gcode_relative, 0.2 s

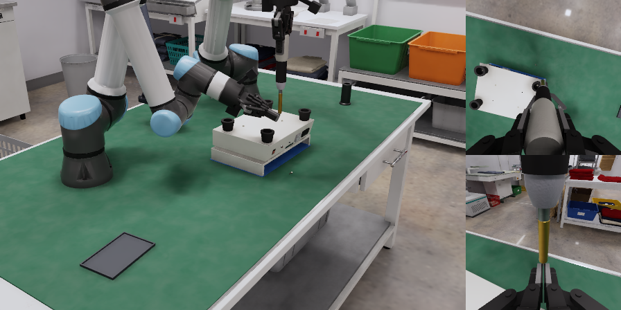R 498 -108 197, 86 31 -41, 34 -94 0, 2. L 519 -101 398, 1 0 -100, 24 -97 1, 34. Camera 1165 -1284 704, -51 75 -43, 83 56 1

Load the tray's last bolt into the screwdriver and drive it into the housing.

T1 G91 G1 X0.0 Y-0.1 Z0.0 A0.0 B0.0 C0.0 S0.0
T2 G91 G1 X4.2 Y-1.5 Z0.7 A-0.2 B0.1 C-3.1 S24.6
